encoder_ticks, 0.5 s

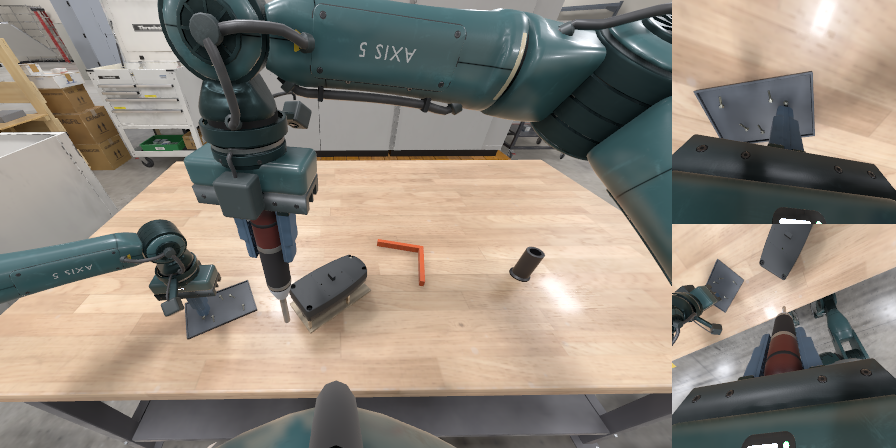R joints 112 2 -82 94 -67 96 -76, 330 78 1068, 0 1 -100, -17 -99 -1, 34. L joints 75 61 -95 105 -101 75 -129, 428 299 779, 0 -1 -100, -10 100 0, 0. Torso joints 339. Base. Head 0 39. Camera 115 0 1278, 78 0 -63, 0 -100 0
3328,2074,1110,3118,1287,3137,1187,34,2906,2746,967,3238,895,2897,578,0,339,0,0,2048,2048,2491

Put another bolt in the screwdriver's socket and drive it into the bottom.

3329,2074,1111,3117,1288,3138,1187,0,2906,2746,967,3238,895,2896,579,0,339,0,0,2048,2048,2490
